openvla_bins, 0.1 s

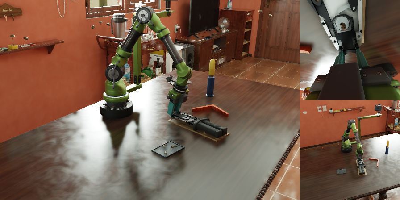R 115 53 1590, -20 83 53, -71 25 -66, 38. Camera 658, 1 -93 -36

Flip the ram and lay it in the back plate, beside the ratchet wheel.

128 128 128 128 128 128 77
